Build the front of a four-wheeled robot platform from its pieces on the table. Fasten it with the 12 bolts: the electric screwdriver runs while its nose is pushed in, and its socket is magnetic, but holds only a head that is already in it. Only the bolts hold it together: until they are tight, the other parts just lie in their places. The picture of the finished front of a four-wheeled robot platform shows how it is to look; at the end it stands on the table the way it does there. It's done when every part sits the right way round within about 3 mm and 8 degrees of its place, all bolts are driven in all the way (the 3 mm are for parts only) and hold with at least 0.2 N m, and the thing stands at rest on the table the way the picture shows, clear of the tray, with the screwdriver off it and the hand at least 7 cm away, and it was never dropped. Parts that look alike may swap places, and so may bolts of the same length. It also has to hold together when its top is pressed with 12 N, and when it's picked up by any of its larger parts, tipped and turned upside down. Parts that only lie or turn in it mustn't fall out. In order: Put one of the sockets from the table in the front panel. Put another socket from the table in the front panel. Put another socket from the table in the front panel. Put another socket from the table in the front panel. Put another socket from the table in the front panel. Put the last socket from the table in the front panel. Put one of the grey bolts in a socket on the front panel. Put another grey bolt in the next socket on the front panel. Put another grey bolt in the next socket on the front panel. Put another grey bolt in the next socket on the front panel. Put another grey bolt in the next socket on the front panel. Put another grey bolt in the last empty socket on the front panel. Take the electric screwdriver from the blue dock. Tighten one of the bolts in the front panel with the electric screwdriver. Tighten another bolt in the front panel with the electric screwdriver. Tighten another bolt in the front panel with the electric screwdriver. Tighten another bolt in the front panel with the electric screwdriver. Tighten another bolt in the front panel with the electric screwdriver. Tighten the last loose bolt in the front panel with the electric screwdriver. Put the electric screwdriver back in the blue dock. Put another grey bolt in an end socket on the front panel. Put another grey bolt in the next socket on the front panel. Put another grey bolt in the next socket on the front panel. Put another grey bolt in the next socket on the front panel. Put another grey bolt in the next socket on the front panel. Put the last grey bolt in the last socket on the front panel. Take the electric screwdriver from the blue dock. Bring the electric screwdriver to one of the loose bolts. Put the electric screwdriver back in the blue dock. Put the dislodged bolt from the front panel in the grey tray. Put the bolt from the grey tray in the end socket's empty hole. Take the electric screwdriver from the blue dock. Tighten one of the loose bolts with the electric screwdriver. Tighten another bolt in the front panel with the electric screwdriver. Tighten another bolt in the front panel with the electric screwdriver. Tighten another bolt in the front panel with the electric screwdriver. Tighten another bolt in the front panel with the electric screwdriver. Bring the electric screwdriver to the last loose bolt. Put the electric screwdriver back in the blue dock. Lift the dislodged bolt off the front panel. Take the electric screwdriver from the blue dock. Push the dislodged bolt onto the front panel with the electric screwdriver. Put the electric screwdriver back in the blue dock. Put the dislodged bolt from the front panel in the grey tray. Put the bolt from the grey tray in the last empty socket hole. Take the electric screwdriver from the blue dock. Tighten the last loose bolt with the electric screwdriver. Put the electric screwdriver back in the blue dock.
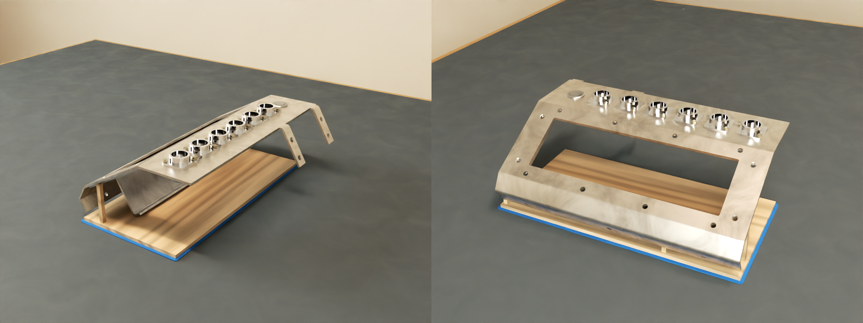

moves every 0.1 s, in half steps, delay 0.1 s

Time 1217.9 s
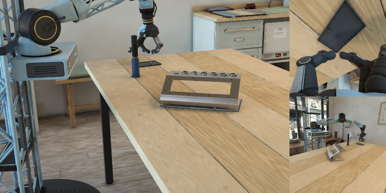C517 R508626863506599511414499552009t500482658i530624657m500515660r470621660e487522747

hold
Rr500503497
hold
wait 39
R498502499500502500500
R500518500500510500500
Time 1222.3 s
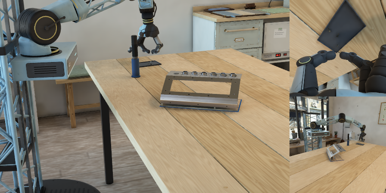C517 R508626863506599511414499552009t500482658i530625657m500515660r470625657e487522747

R500536500500520500500
R500544500500520500500
R498536499500514500500
R500520497
hold
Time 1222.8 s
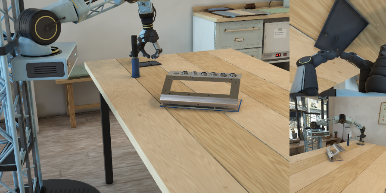C517 R508635863507599509422499563009t500482658i530625657m500515660r470625657e486525749

hold
hold
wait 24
R500502500t500502500m500498500
R497510500t500502499i500498502m500498499r500497502
R497516500i500494505r500494505
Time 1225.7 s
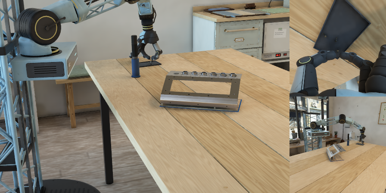C517 R508636863507599509422499563008t500483658i530625657m500515660r470625657e486526749

R500516500m500498499r500493506
R501510498m500499500
R501506498i500495504r500495504
R500506500t500501500r500496503
R500504500t500500501i500506495m500501501r500507494
